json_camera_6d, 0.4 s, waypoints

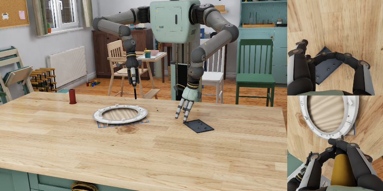R -55 -76 1874, 12 99 -12, -4 12 99, 21, tips 0 -1 143, 23 -8 140, 0 38 147, -23 -9 140. L 226 87 1681, -14 89 43, 49 -32 81, 0, tips 0 9 128, 23 -77 146, 0 -5 130, -23 -78 145. Base. Camera 622, -4 -96 -28
{"right": {"position": [-0.055, -0.076, 1.874], "rotation": [-0.992, 0.112, -0.058, -0.044, 0.121, 0.992], "gripper": 0.021, "thumb": [0.000, -0.001, 0.143], "index": [0.023, -0.008, 0.140], "middle": [0.000, 0.038, 0.147], "ring": [-0.023, -0.009, 0.140]}, "left": {"position": [0.226, 0.087, 1.681], "rotation": [-0.862, -0.324, 0.390, 0.487, -0.318, 0.813], "gripper": 0.000, "thumb": [0.000, 0.009, 0.128], "index": [0.023, -0.077, 0.146], "middle": [0.000, -0.005, 0.130], "ring": [-0.023, -0.078, 0.145]}, "base": [0.000, 0.000, 0.000]}

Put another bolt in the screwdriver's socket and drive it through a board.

{"right": {"position": [-0.016, -0.095, 1.877], "rotation": [-0.920, 0.229, -0.318, -0.225, 0.357, 0.907], "gripper": 0.006, "thumb": [0.000, 0.014, 0.134], "index": [0.023, -0.007, 0.141], "middle": [0.000, 0.008, 0.139], "ring": [-0.023, -0.008, 0.141]}, "left": {"position": [0.163, 0.069, 1.750], "rotation": [-0.656, -0.678, 0.331, 0.678, -0.337, 0.654], "gripper": 0.000, "thumb": [0.000, 0.006, 0.126], "index": [0.023, -0.077, 0.146], "middle": [0.000, 0.001, 0.127], "ring": [-0.023, -0.078, 0.145]}, "base": [0.000, 0.000, 0.000]}
